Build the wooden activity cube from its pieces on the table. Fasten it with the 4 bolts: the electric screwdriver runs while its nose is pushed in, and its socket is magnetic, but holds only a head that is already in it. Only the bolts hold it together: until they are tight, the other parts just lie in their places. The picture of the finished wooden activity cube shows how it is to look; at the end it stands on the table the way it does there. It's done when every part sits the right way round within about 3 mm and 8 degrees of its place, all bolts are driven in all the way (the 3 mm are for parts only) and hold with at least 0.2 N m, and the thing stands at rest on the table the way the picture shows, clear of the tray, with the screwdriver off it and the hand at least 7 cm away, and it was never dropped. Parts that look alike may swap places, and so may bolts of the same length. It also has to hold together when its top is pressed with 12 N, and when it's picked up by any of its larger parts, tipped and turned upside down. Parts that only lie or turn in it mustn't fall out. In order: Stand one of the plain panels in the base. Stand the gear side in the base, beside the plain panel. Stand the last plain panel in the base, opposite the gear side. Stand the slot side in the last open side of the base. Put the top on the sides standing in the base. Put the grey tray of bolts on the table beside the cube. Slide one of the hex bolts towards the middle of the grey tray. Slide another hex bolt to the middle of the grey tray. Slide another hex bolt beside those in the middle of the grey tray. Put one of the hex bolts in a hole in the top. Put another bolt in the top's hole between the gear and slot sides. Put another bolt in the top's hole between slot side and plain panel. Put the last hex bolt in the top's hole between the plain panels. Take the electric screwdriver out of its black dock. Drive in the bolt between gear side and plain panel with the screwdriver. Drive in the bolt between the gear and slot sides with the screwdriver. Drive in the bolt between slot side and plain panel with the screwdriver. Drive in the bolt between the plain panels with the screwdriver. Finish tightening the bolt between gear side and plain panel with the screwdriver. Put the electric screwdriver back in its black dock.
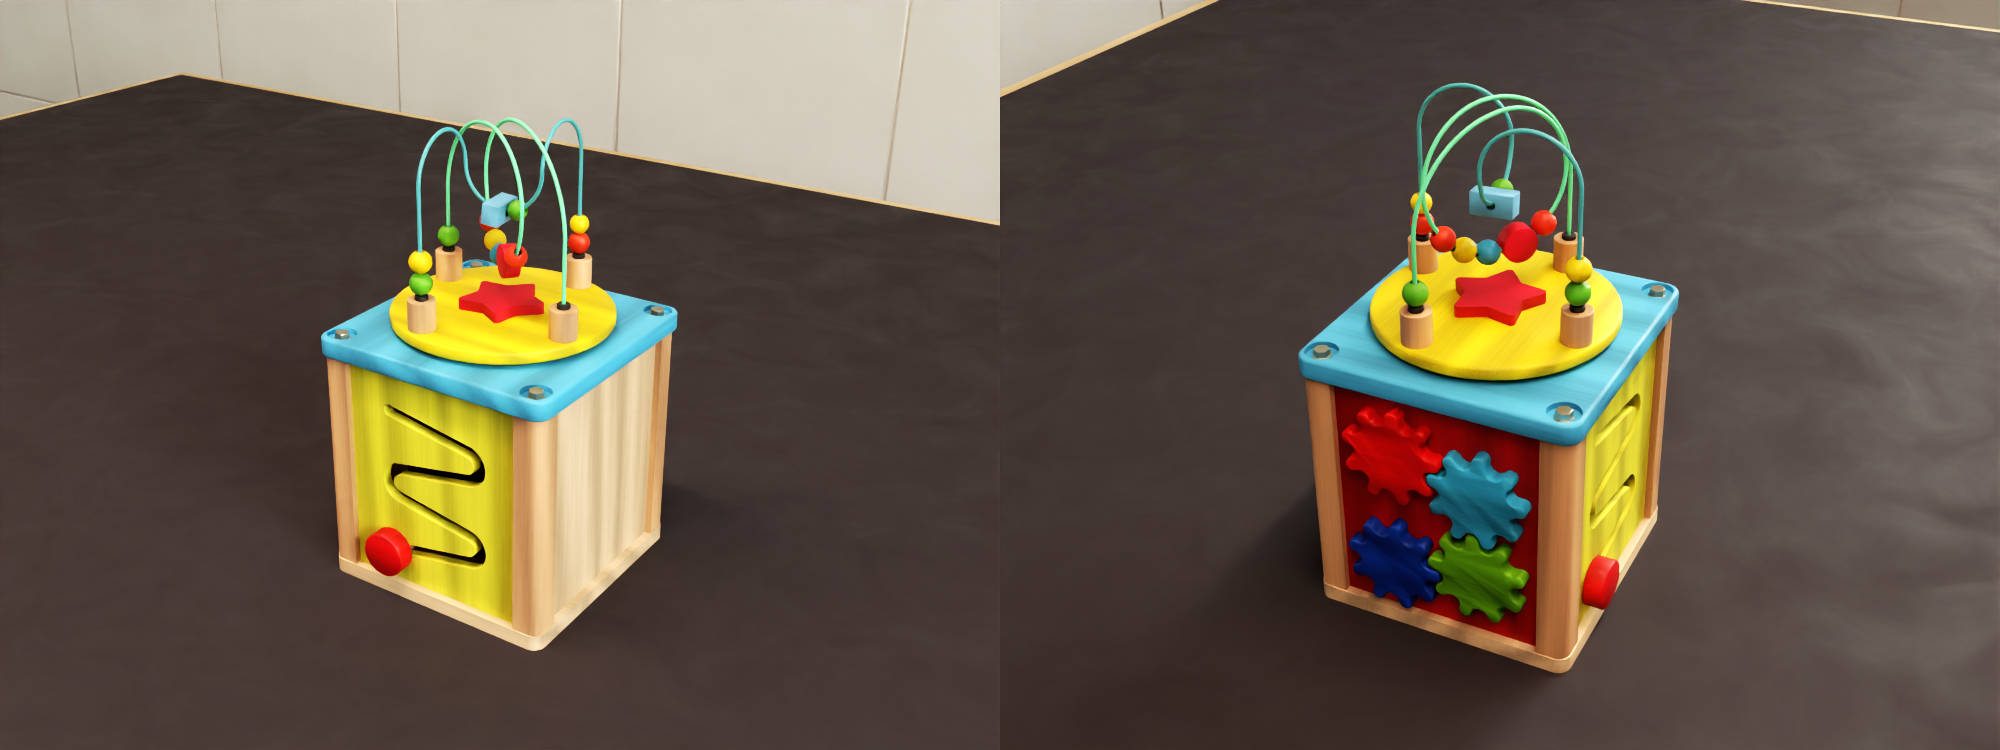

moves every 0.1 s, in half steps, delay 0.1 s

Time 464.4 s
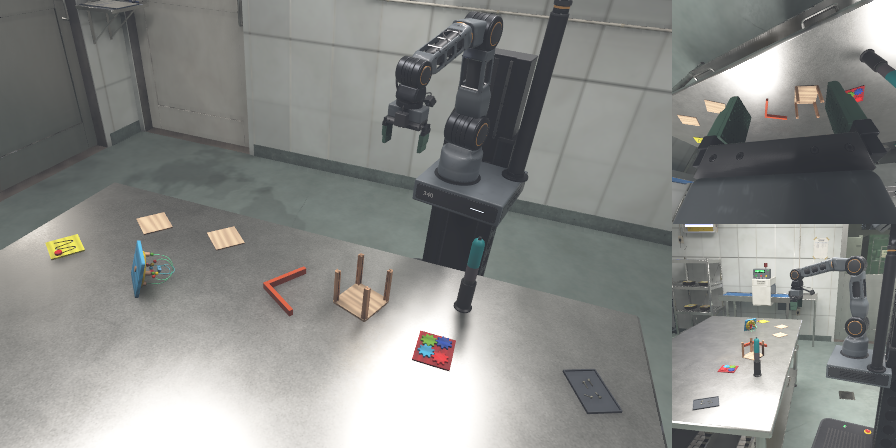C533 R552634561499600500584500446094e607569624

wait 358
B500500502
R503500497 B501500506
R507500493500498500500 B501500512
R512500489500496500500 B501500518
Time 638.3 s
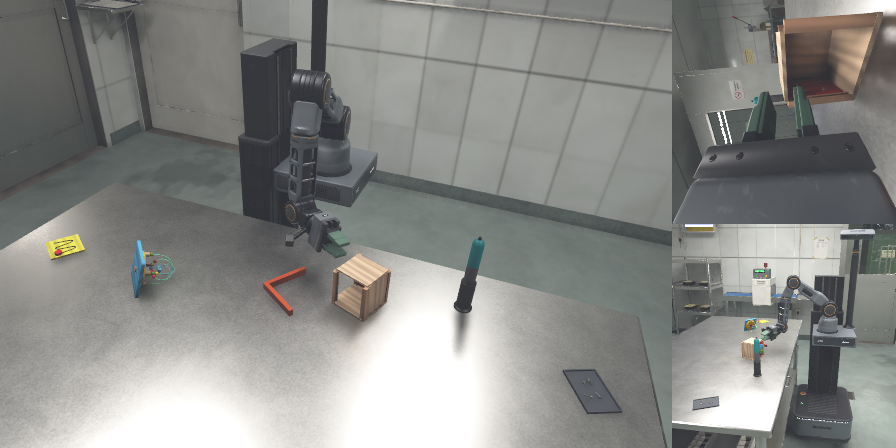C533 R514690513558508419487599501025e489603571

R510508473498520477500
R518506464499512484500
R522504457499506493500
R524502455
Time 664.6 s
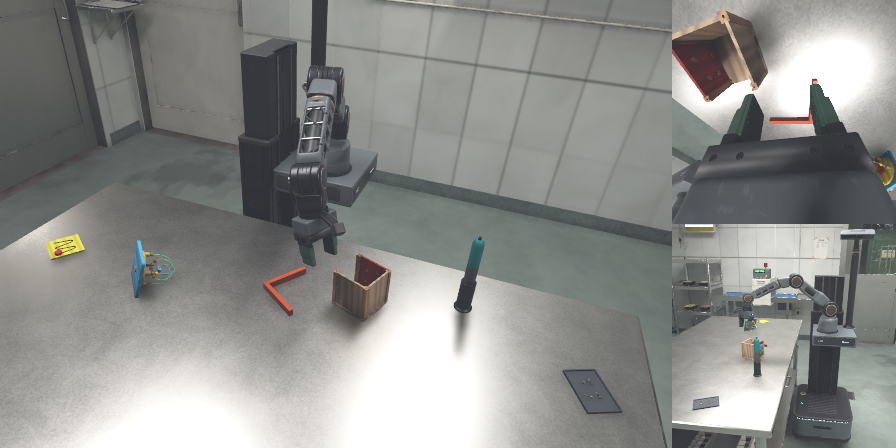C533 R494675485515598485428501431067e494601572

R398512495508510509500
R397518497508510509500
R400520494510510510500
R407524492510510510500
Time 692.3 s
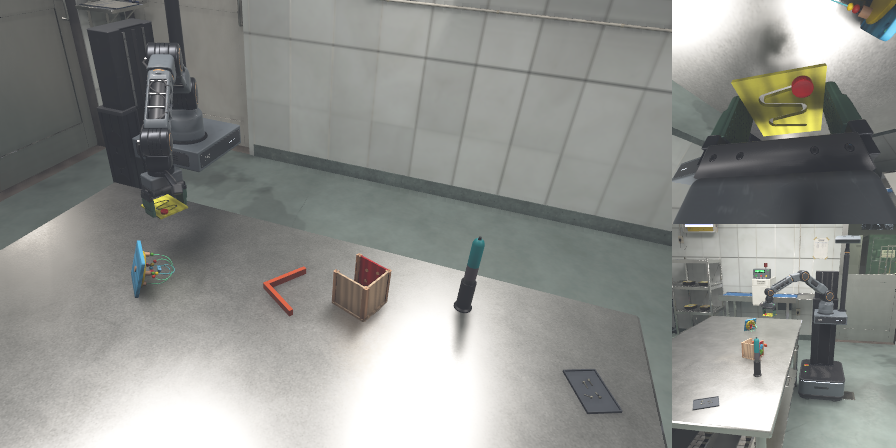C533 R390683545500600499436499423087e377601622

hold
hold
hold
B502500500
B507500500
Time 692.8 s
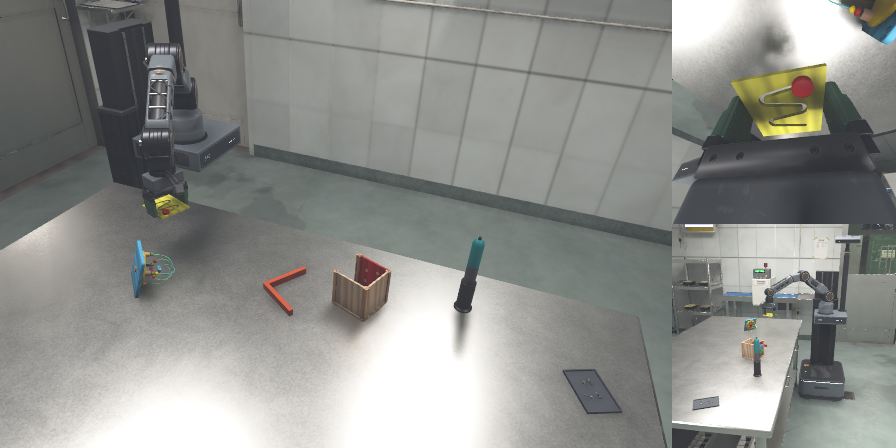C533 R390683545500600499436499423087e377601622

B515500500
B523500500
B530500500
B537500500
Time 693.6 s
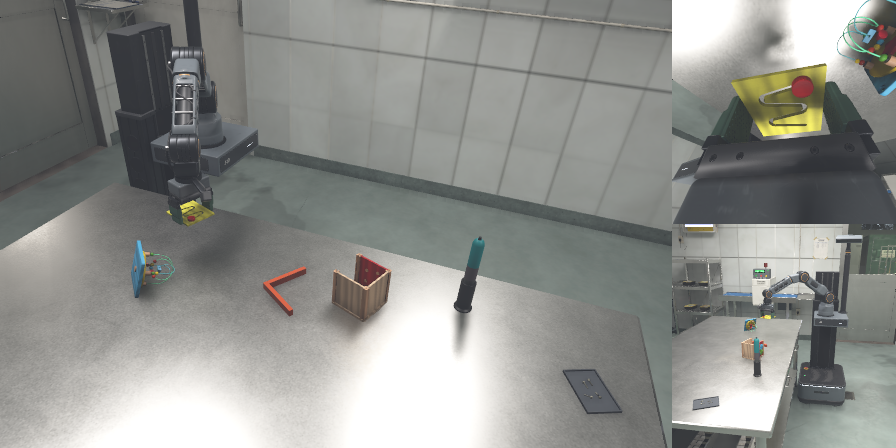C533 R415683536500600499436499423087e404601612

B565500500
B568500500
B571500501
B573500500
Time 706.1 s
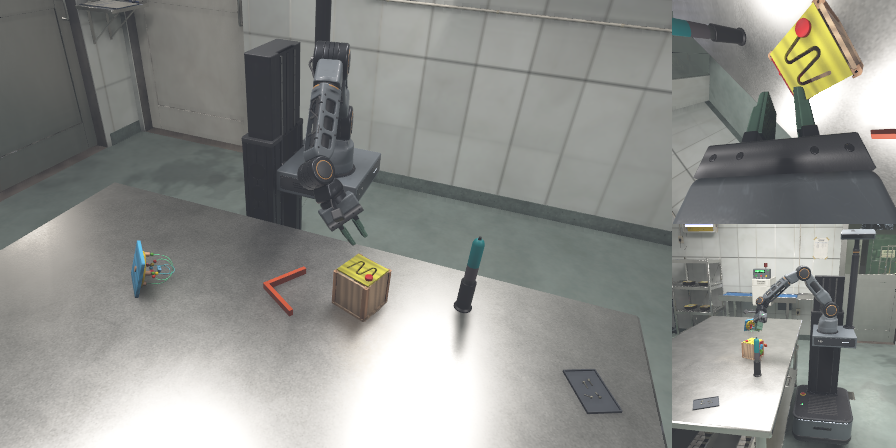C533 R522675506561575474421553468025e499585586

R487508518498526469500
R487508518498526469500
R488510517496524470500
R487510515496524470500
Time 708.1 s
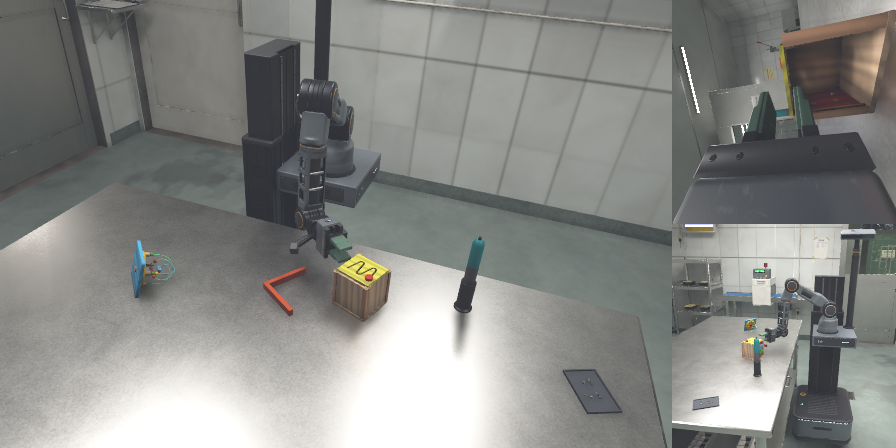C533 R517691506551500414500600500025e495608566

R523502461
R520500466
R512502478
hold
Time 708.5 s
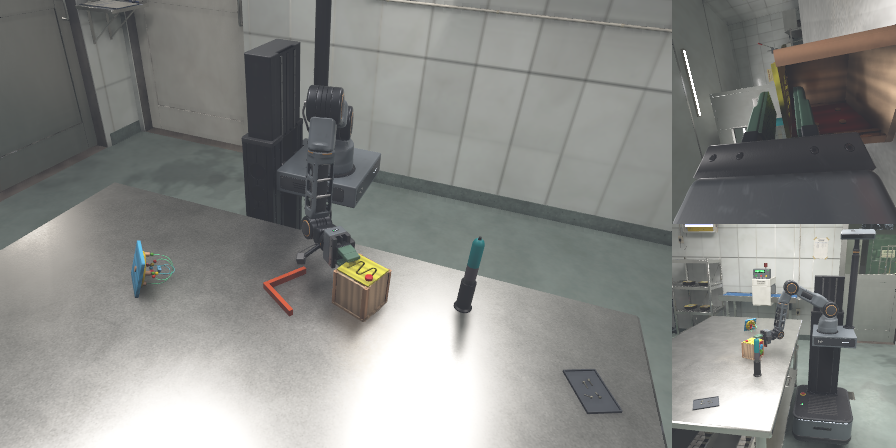C533 R521691499551500414500600500025e499610565

R501500499
hold
hold
hold
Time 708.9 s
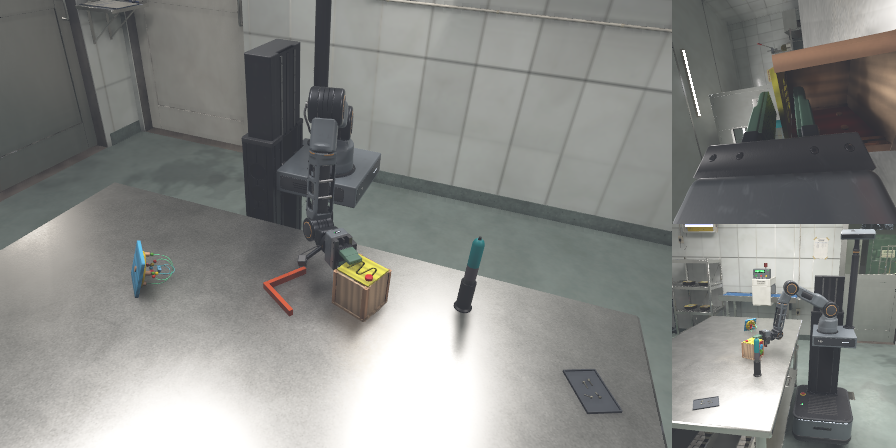C533 R522691499551501414500600500025e499610565

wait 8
R500500500500500500475
hold
hold
hold
hold
hold
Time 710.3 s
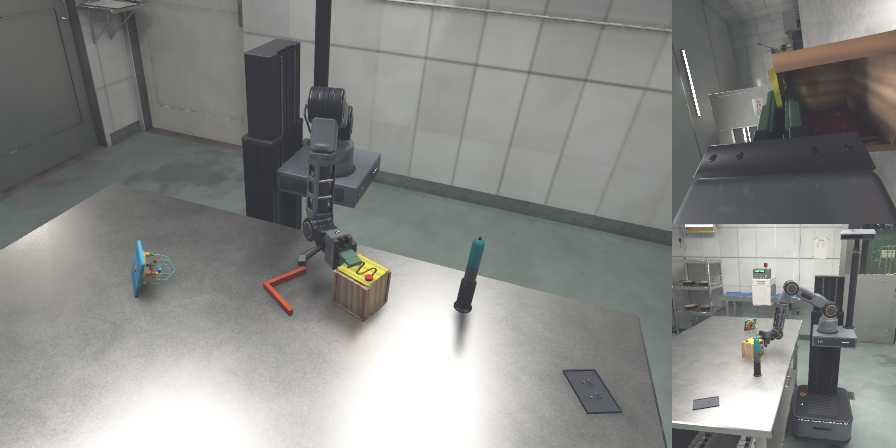C533 R522691499551500414500600500004e499610565

hold
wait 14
R500494500
R500472500
R494450506499498501500
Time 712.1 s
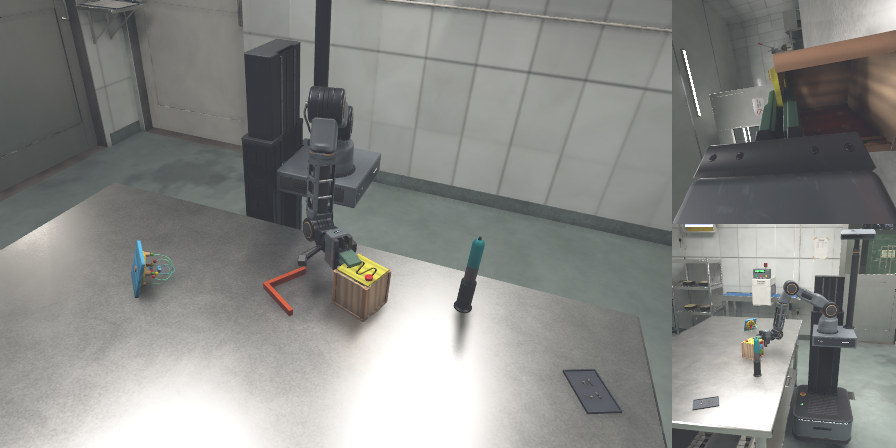C533 R522690498550501414500600501004e499608566

R480440519494492503500
R470444529490484507500
R470452529486476511500
R477462525483470514500
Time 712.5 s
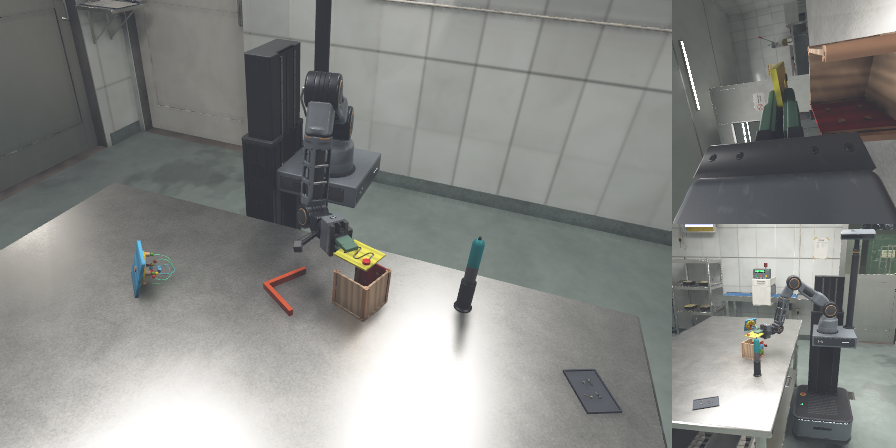C533 R516678504559498419495600494004e493599573

R483470519483468514500
R486476517483468514500
R490476515481468515500
R491476514481468515500
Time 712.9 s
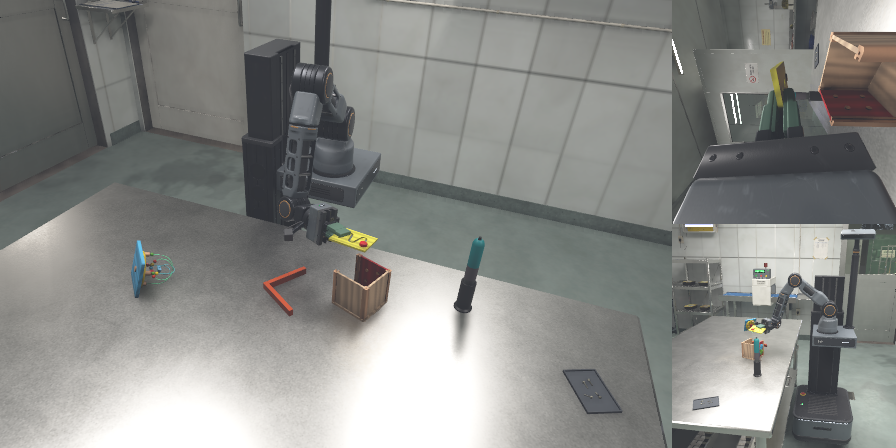C533 R513673507574496433488597481004e487598575

R491476514483468514500
R491478514483468514500
R491478514483468514500
R494480514481468515500
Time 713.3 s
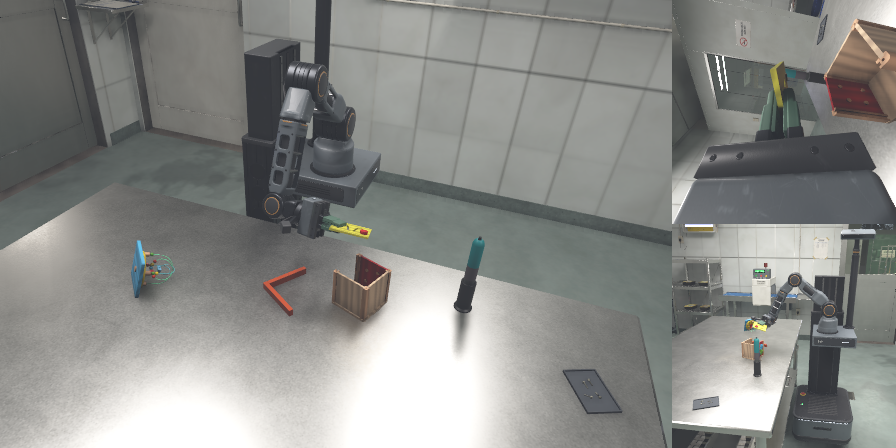C533 R512668510588498453484592465004e484598577

R496480513481468515500
R494482511483468514500
R496484510483468514500
R497484508483468514500
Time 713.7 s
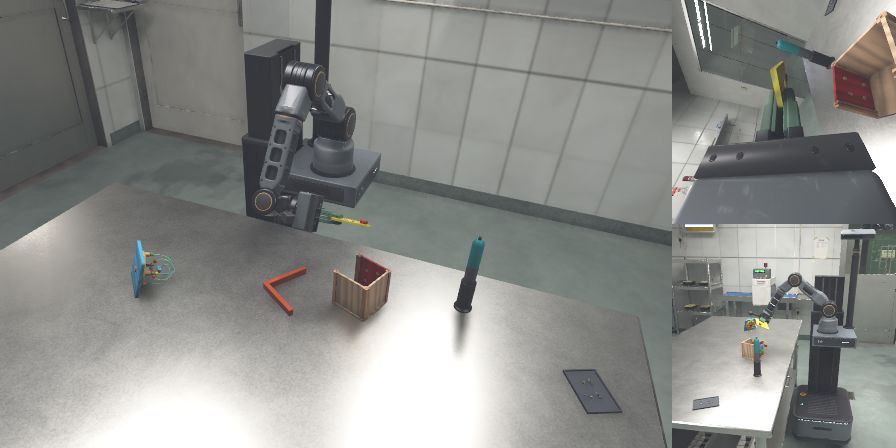C533 R510664513597503475484585450004e483598576

R497484508481468515500
R497486508481468515500
R497486508483468514500
R498488507484468515500
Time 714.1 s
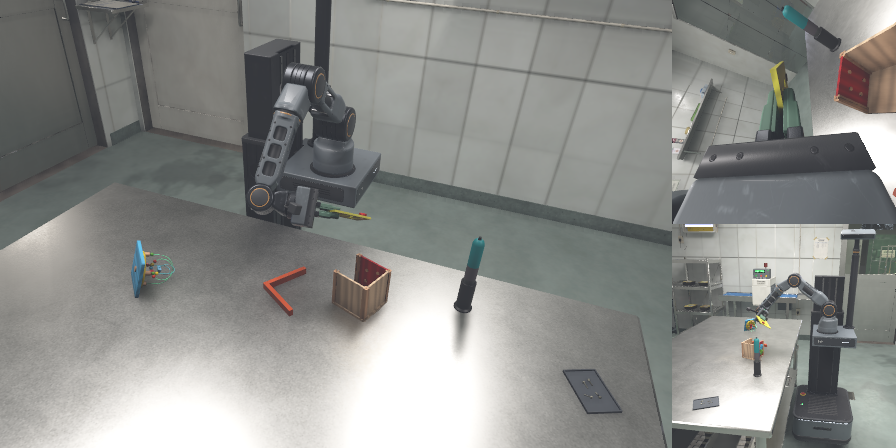C533 R509661514599512497489576436004e483599575

R499488504483468514500
R500490503483468514500
R500490503481468515500
R500490503481470515500
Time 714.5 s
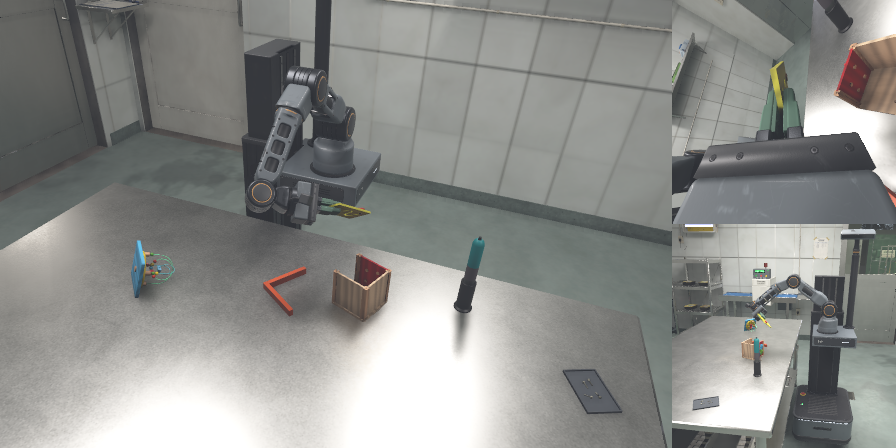C533 R509658515594526520499565424004e485601574

R501492501483470514500
R501494501484468515500
R503496500483468514500
R503496497483468514500
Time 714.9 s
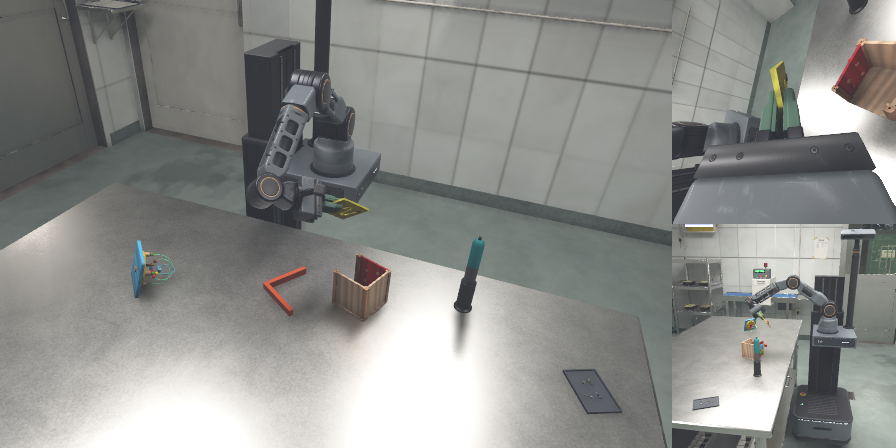C533 R509657515584539537511555417004e488602571

R503496497483468514500
R504498496481468515500
R504500496481468515500
R504502493483468517500
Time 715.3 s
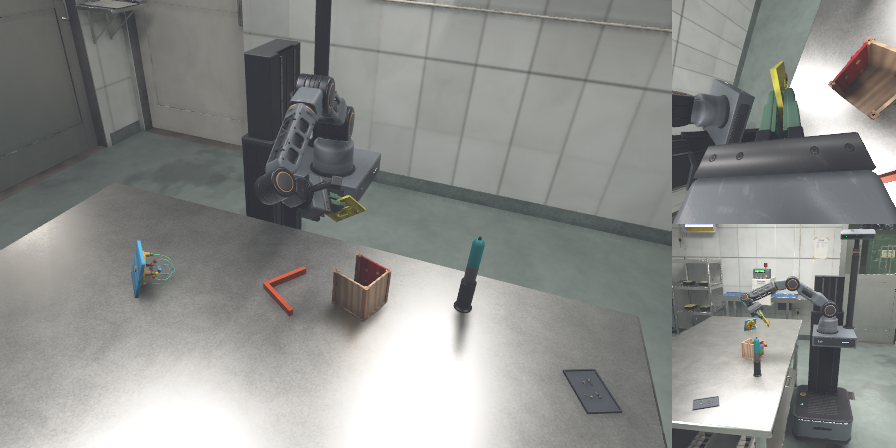C533 R510656515571552548523547415004e492604569

R506502492484470515500
R509502492483470514500
R509506492481468515500
R507508490481468515500
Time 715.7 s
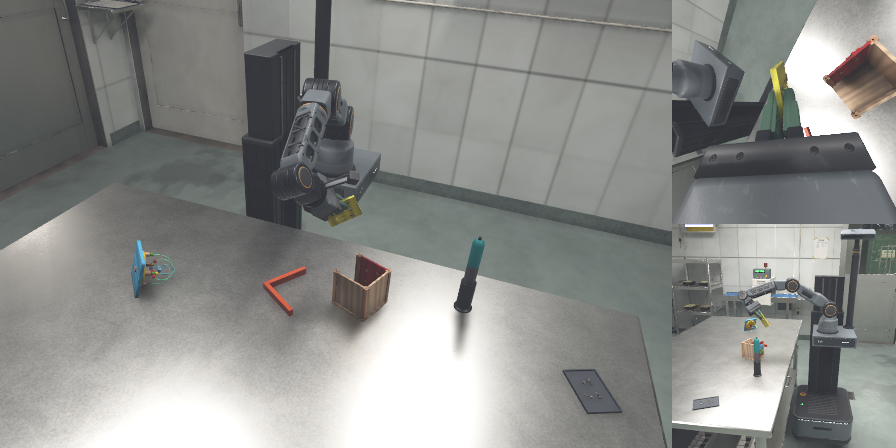C533 R511657513550567555540539417004e497606567

R509508489483468514500
R507506487483468514500
R507508487483468517500
R509510486481468515500
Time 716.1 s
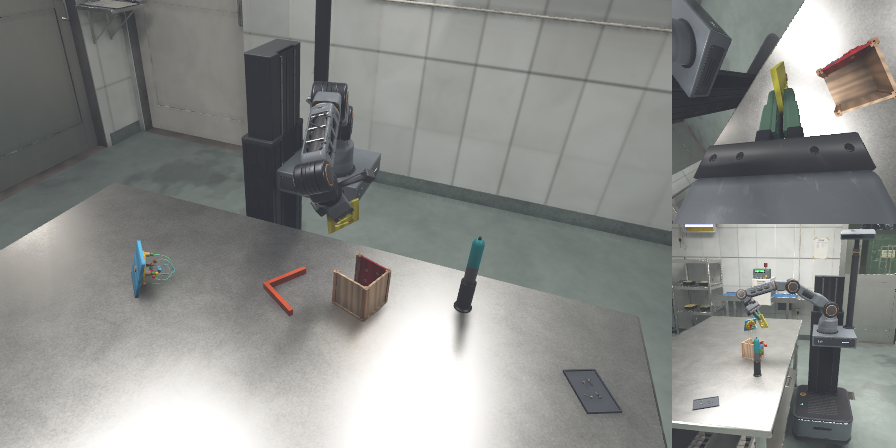C533 R513658510532577555554534423004e503607566

R512514483481470515500
R515518480483470514500
R522526474483468514500
R527532471484472512500
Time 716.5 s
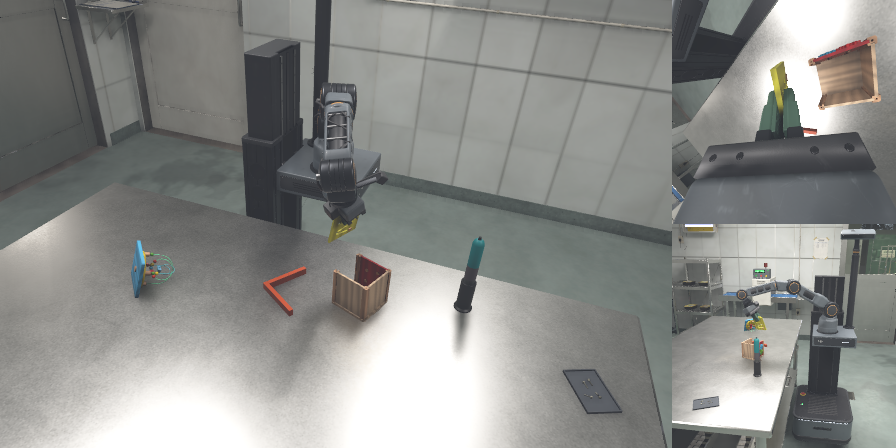C533 R516662506508587549568531434004e509608565

R529538472490482510500
R523542478494492506500
R513542488
R503534497
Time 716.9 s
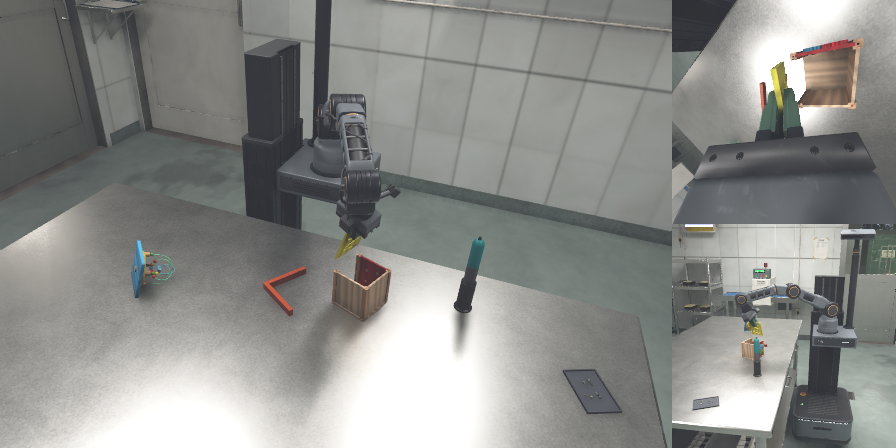C533 R521671501500589545573531439004e513615562

R500520500
hold
R500500500
R499498501500498500500
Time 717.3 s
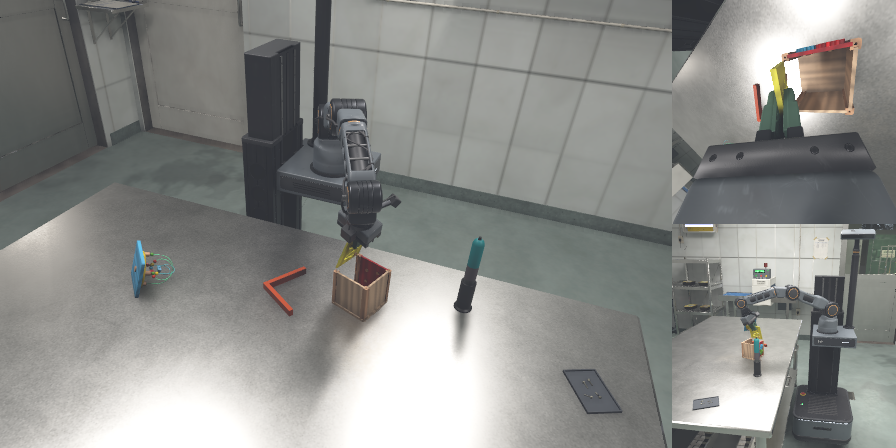C533 R521673501500590544572531438004e513616562

hold
R500500500
hold
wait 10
R501504499
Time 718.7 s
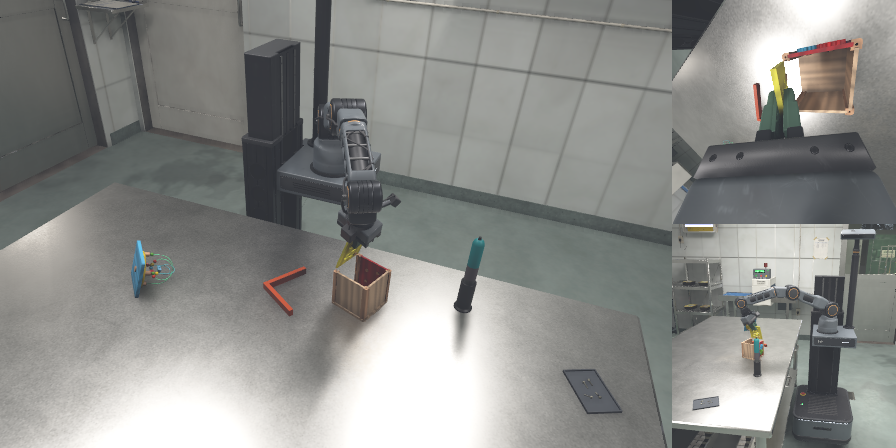C533 R521673501499590544573531439004e513615562

R501510499
R503512500
R501508501
hold
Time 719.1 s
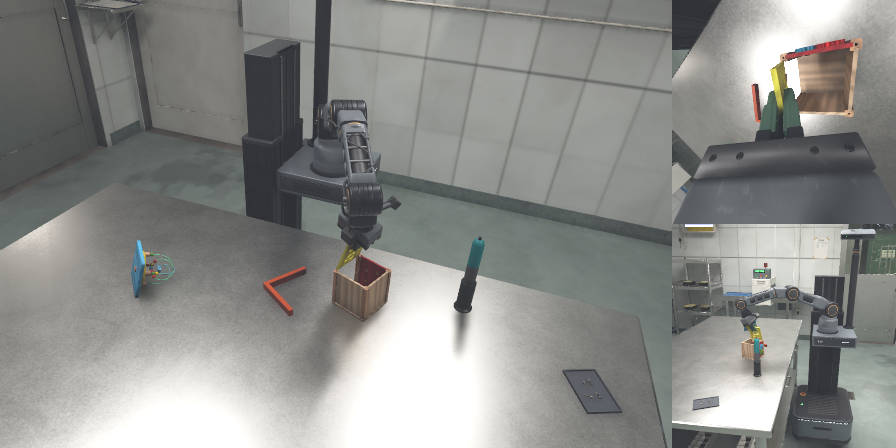C533 R521675501499590544573531439004e513616562

R500504500
hold
hold
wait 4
R503504503
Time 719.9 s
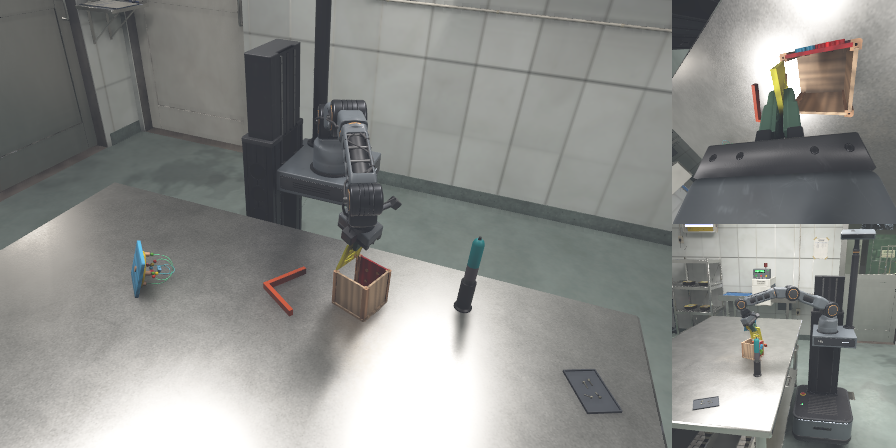C533 R521675501499590544573531439004e513616562

hold
R504504504
hold
R504504501
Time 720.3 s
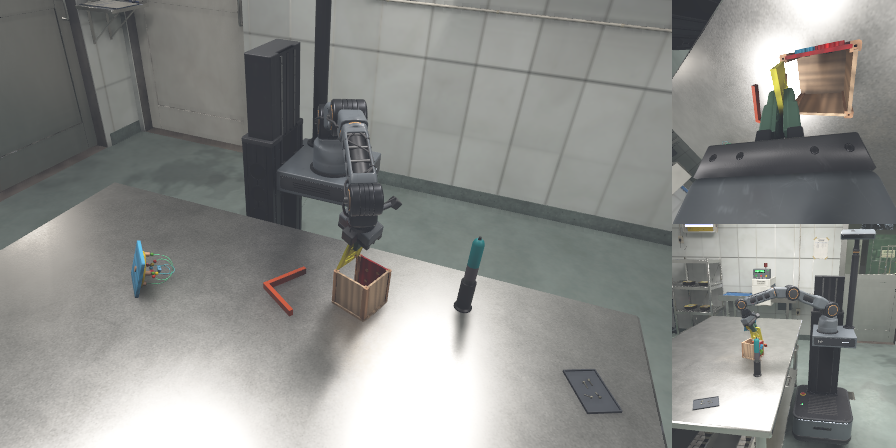C533 R522675501499590544573531439004e513616562

R504504499499500499500
R503504500496500493500
R499504501490502487500
R494502506483502480500
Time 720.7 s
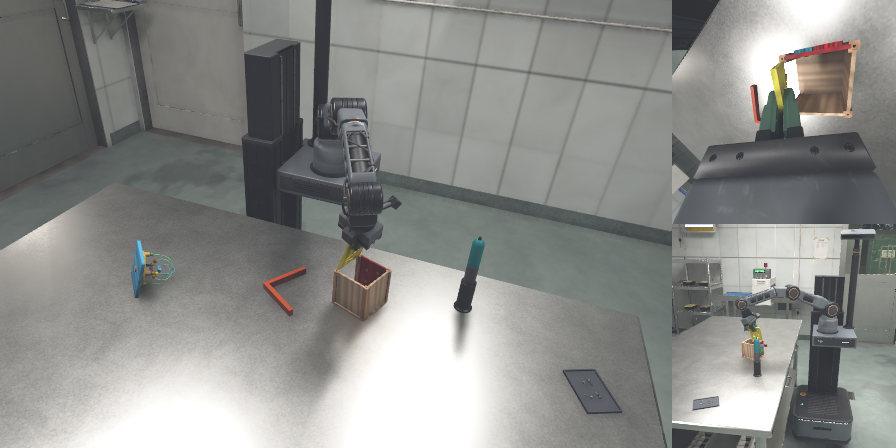C533 R521675501504591540574524437004e512613563

R490504510481500477500
R488502511481500477500
R490504510485500481500
hold
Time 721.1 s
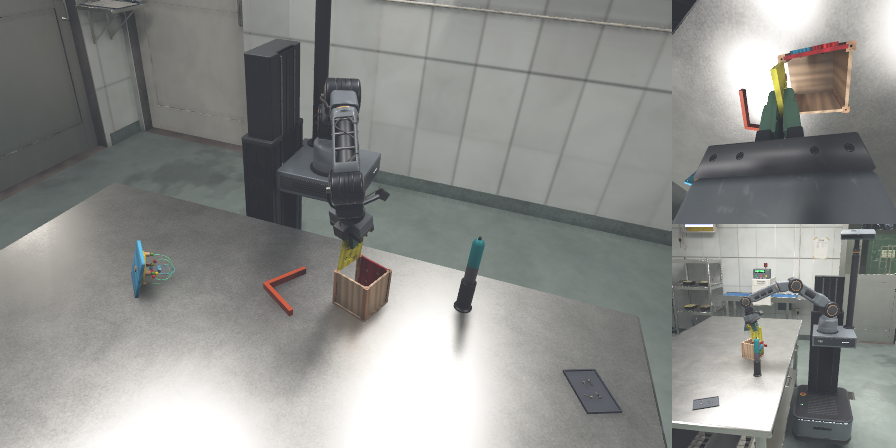C533 R519676503517594529576507436004e508602569

hold
hold
hold
hold
R499502501497500497500
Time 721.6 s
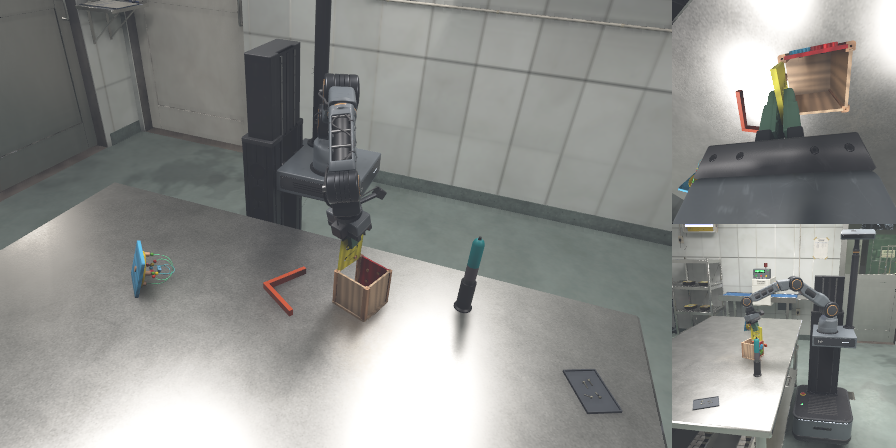C533 R519676504517594529576506436004e508602569

R497510503494500494500
R496522504496500493500
R497534503497500494500
R499546501
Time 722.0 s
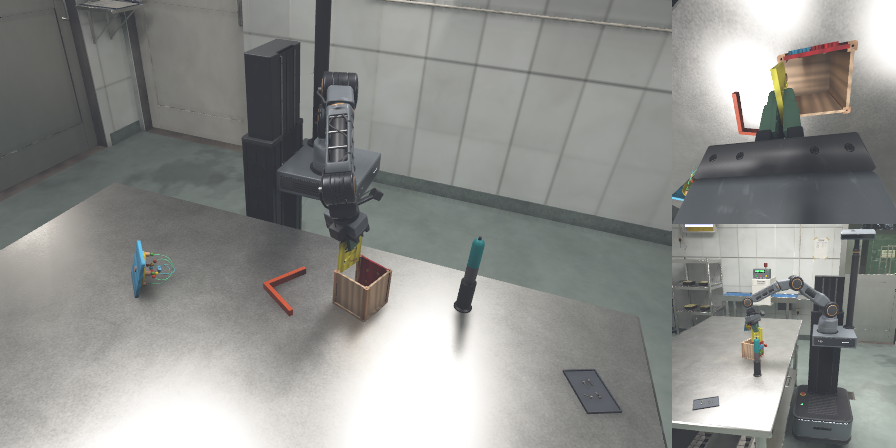C533 R518681504521594526576500435004e507601570

R501554501499500499500
R501558501
R501560501
R500552500
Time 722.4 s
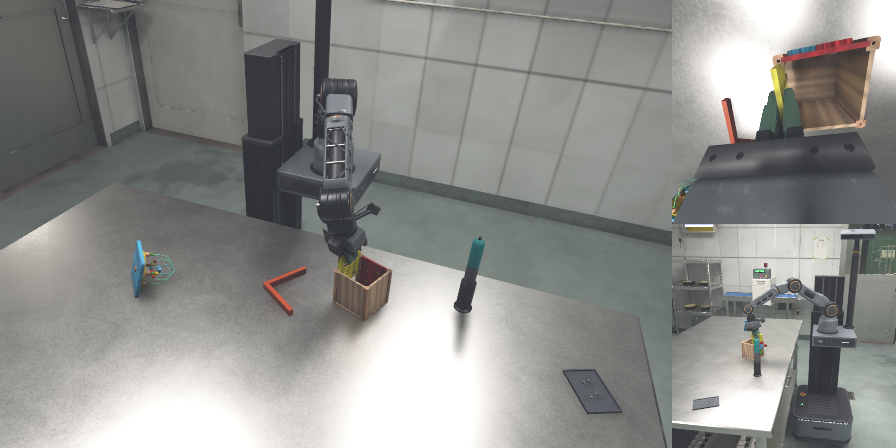C533 R518692504522594526576500436004e506606567

R500540500
R501528501
R501520501
R500512500
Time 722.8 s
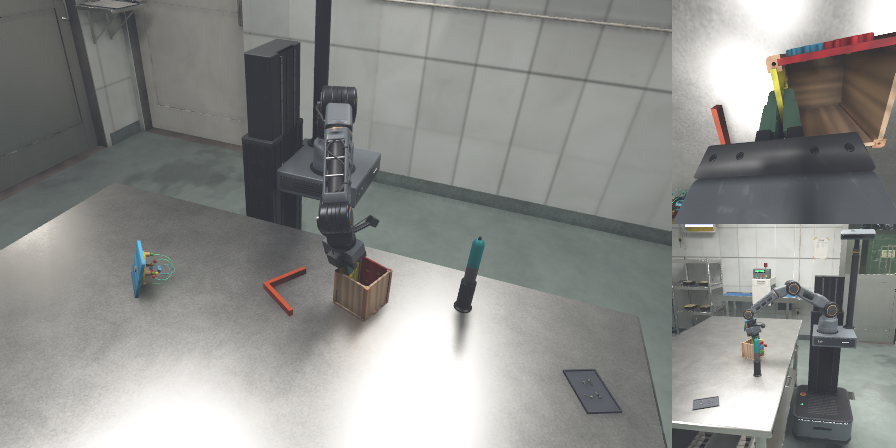C533 R518699504522594526576500436004e507609565

R500506500
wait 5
R500504500500500500515
R500504500500500500511
hold
hold
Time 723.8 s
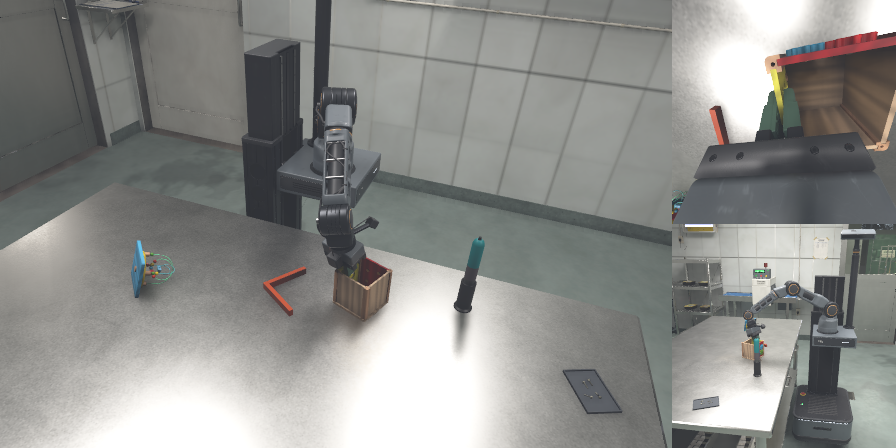C533 R518699504522594526576500436005e506610565

hold
hold
hold
hold
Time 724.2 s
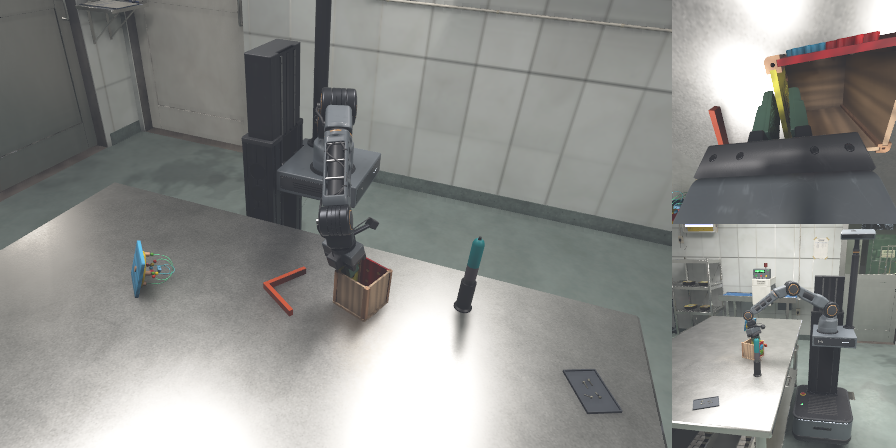C533 R518699504522594526576500436015e506610565

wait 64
R500492500
R500472500
R501450499499500501540
R501434499499500501540
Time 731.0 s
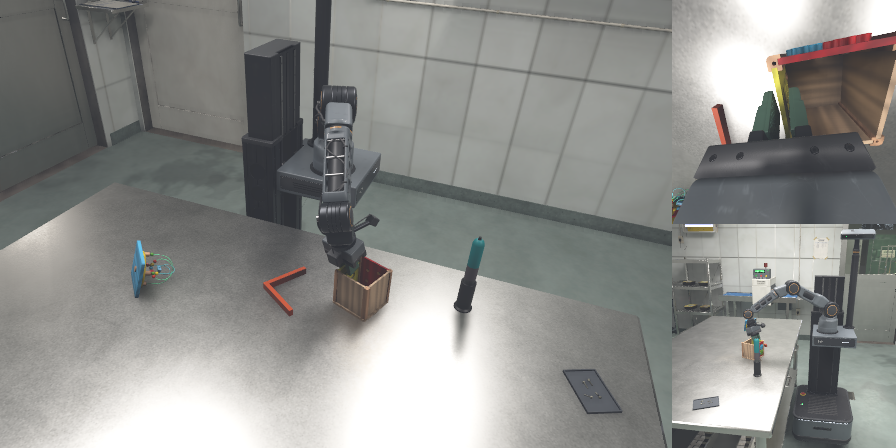C533 R518694504522594525576500435015e507607566

R489432497497500506540
R458446491493504515540
R425464486490508524540
R404486484490510529540
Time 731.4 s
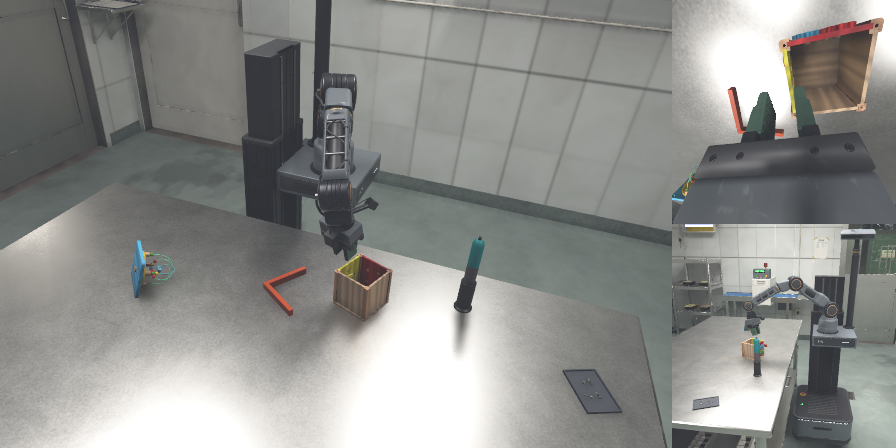C533 R510682503513597520574504433035e505601570

R396498484491512534540
R391504488492512532540
R390506489494512531537
R390512492495512530500
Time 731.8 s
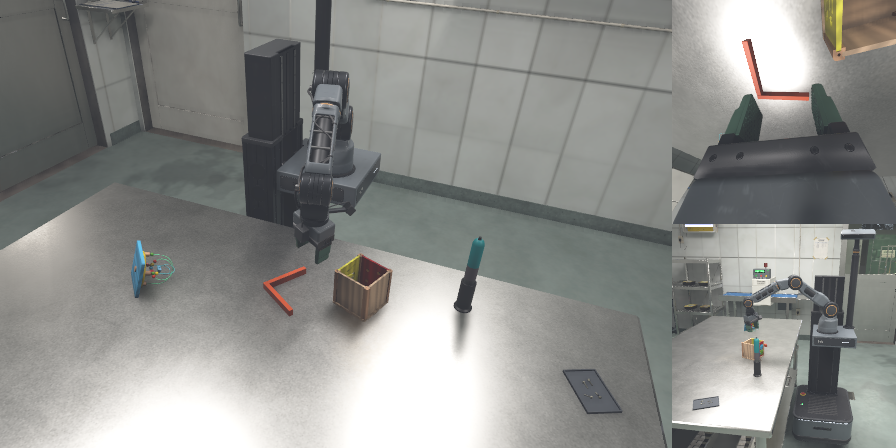C533 R485683500490598514565518426075e499601570

R391516494495512527500
R393516498495512527500
R392516501497512525500
R394518502497510525500
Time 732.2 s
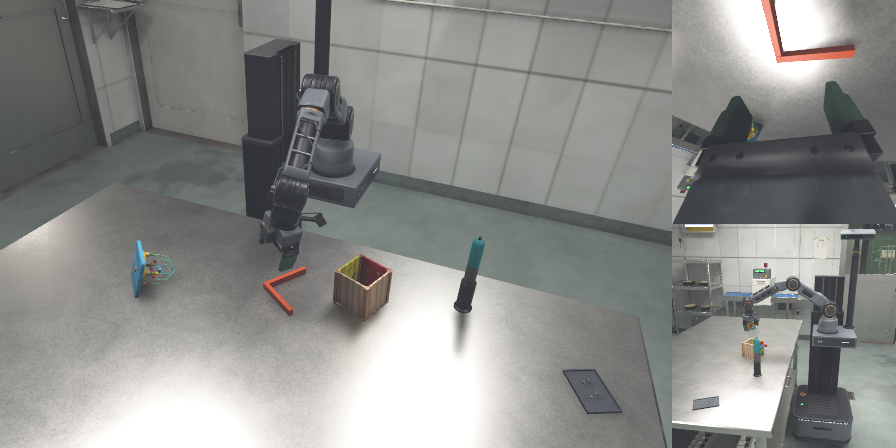C533 R465686499475596513555525420090e493604569

R395520506497510525500
R394518511497510525500
R395516512497508525500
R395518515498508527500
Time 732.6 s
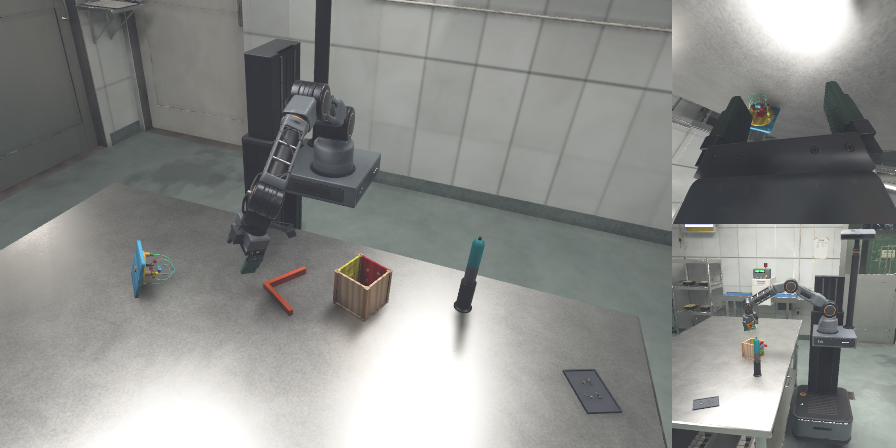C533 R442689501459590514544533416090e486609568

R395518518498508527500
R394518516498506527500
R395512515497502528500
R401506512495500530500
